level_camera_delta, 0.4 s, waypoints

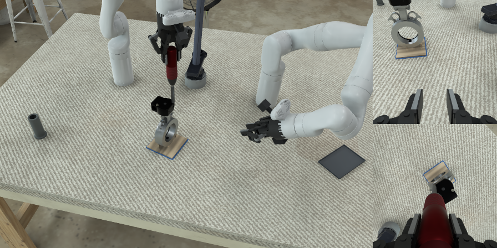R -46 590 898, 0 100 -2, -90 -1 -44, 35. L 211 811 795, -63 59 50, 61 0 79, 30. Camera 989, 0 70 71, 100 0 0

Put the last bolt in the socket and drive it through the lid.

R500506500500500501490 L500500500500500500500
